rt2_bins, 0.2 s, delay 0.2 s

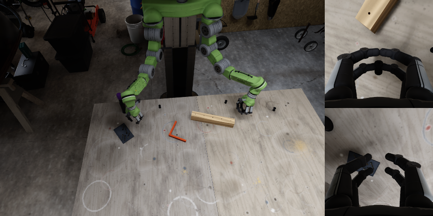R 560 -370 137, 0 -1 -100, 50 87 -1, 28, tips 18 -22 147, 18 22 147, -18 22 147, -18 -22 147. L 522 389 71, 22 -27 -94, -94 -31 -13, 0, tips 18 8 130, 18 -5 130, -18 -12 130, -18 12 130. Base. Camera 1311 -140 1286, -59 -3 -81, 4 100 -7

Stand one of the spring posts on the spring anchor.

0 128 128 128 128 128 128 198 128 128 128 128 128 128 128 128 128 128 128 128 140 102 136 93 105 141 255 128 128 128 128 128 128 128 128 128 128 128 128 128 128 128
